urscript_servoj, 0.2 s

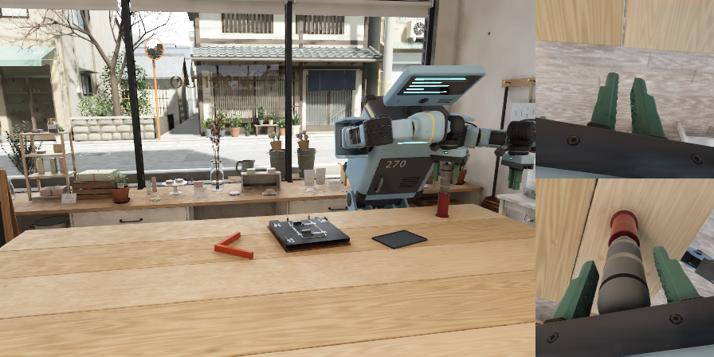R joints 132 11 -85 114 -80 92 -21, 364 18 906, -1 1 -100, -82 -57 0, 58. L joints 114 59 -71 125 93 -102 146, 426 260 883, 0 0 -100, -99 17 0, 15. Torso joints 312. Base. Camera 1568 -855 1201, -97 15 -21, 15 99 -1
servoj([2.3012, 0.1985, -1.4897, 1.9935, -1.3883, 1.6038, -0.3690]) # right
rq_move(121) # right
servoj([1.9951, 1.0239, -1.2326, 2.1806, 1.6246, -1.7832, 2.5513]) # left
rq_move(221) # left
set_torso([0.312])
set_base([0.000, 0.000, 0.0000])

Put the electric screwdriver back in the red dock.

servoj([2.3157, 0.1972, -1.4722, 1.9859, -1.3669, 1.6180, -0.3715]) # right
servoj([1.9952, 1.0236, -1.2326, 2.1802, 1.6256, -1.7839, 2.5507]) # left
